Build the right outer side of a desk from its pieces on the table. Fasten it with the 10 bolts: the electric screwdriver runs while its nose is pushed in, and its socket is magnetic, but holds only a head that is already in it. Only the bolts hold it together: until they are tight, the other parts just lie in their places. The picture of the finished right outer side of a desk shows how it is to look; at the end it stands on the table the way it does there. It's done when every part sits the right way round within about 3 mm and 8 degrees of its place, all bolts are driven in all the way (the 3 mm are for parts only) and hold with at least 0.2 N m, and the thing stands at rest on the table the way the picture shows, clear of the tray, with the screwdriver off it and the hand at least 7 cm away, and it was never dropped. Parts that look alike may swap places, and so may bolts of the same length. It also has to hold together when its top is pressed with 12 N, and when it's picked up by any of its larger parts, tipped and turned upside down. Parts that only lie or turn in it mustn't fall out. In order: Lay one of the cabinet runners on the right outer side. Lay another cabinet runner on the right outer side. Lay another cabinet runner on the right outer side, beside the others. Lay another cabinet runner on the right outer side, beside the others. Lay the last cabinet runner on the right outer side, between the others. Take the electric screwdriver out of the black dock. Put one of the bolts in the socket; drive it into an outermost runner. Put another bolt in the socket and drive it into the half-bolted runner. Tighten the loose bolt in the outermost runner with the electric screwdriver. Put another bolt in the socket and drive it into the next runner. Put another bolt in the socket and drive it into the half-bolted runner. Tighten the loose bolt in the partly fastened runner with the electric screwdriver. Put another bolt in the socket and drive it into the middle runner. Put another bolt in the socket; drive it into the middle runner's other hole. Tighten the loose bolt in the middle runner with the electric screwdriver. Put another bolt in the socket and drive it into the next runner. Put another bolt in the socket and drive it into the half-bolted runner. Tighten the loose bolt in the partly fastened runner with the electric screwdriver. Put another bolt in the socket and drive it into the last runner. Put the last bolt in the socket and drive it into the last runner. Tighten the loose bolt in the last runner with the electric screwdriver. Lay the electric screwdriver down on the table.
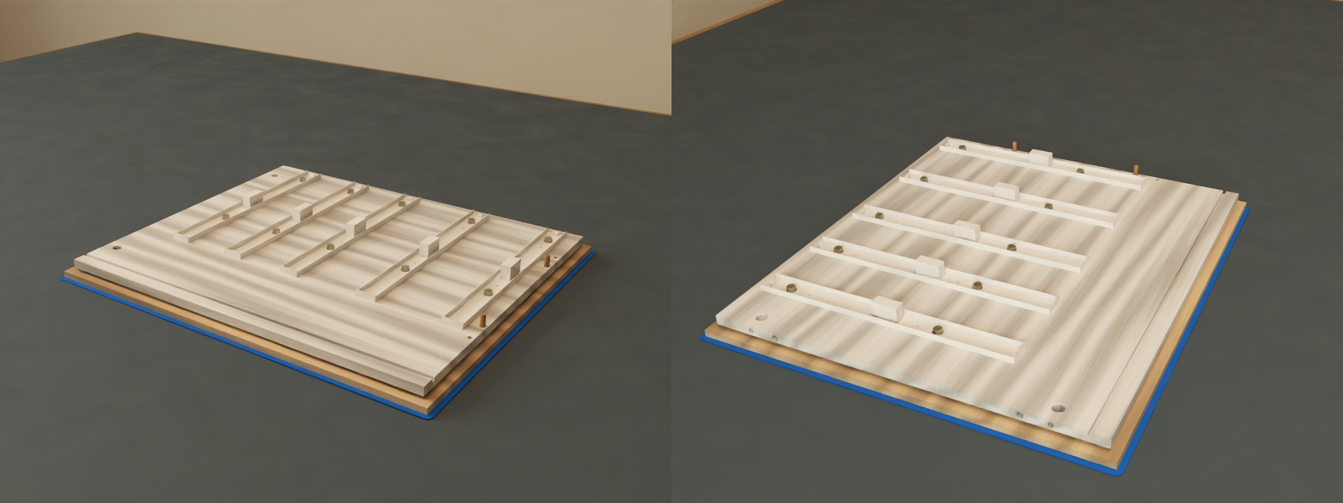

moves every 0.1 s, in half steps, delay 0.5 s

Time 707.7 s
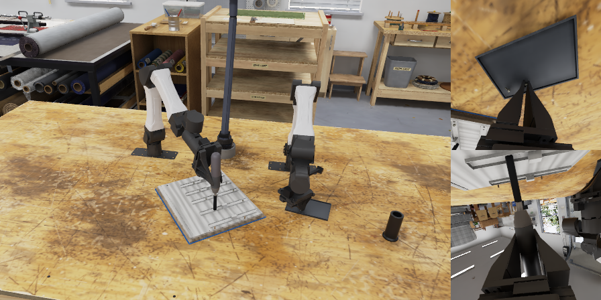C529 R500667489556529422581501558031 L573701498499600505562505421006

L500496500500434497500
L500498500502424496500
L500498500502422496500
L499498498501420494500
L499498498499422496500
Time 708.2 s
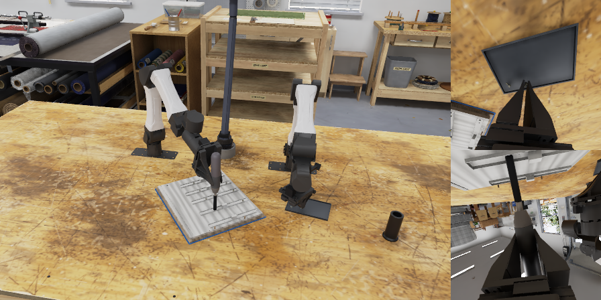C529 R500667489556529422581501558031 L573698498499600506573505432006

L500500500500420497500
L500500500500420497500
L500500500502420496500
L499498498502422496500
L499500498500422497500
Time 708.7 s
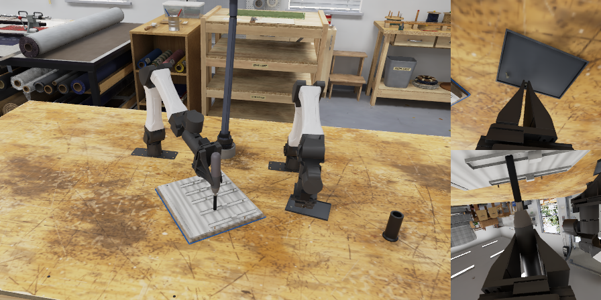C529 R500667489556529422581501558031 L573697498498600505599502486006

L502500499499424496500
L500502500499428496500
L500506500500438497500
L500512500502454499500
L502514499502472499500
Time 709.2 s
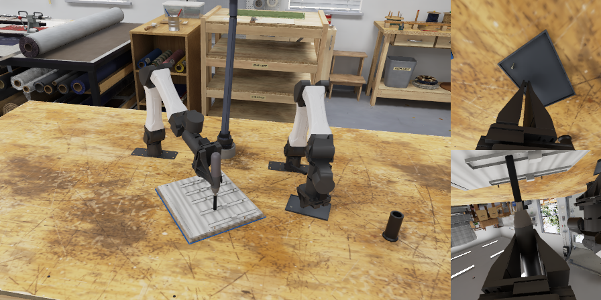C529 R500667489556529422581501558031 L573697498498600505588499548006

L502514499
L500510500500496500514
L500506500500500500507
hold
hold
